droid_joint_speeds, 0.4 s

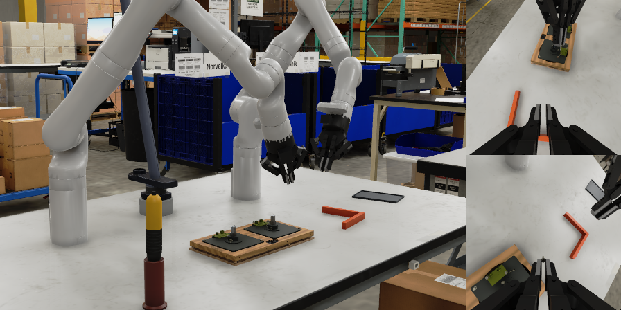R joints 38 37 -2 93 -40 44 -47, 395 136 917, -14 49 -86, 60 74 32, 5. L joints -71 34 -58 125 -13 38 103, 386 314 925, 15 -57 -81, -97 -26 0, 8. Camera 1469 -1156 1275, -69 70 -18, 71 71 1

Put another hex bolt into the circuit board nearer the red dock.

[-0.12, -0.18, -0.10, 0.27, 0.56, -0.07, 0.98, 1.00, 0.00, 0.00, 0.00, 0.00, 0.00, 0.00, 0.00, 0.89]
